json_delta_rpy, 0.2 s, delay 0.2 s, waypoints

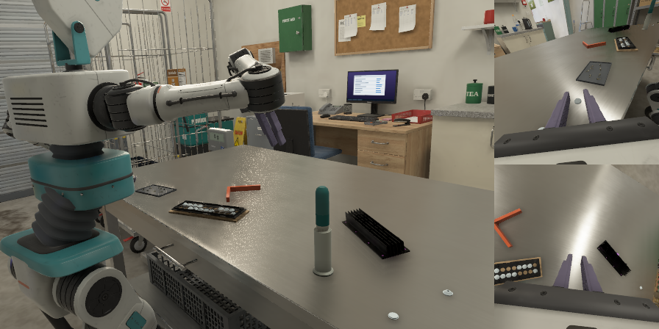R 472 -367 251, 31 -22 -92, -9 -97 20, 22. L 469 394 26, 46 -78 -42, -86 -50 0, 34. Base. Camera -490 -983 472, 77 59 -25, 59 -80 -6

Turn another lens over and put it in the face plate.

{"right": {"position": {"x": 0.3, "y": -0.4, "z": -0.3}, "rotation": {"roll": -0.1, "pitch": 0.2, "yaw": 0.3}}, "left": {"position": {"x": 2.3, "y": -1.1, "z": -6.6}, "rotation": {"roll": 0.5, "pitch": 0.2, "yaw": 0.1}}}
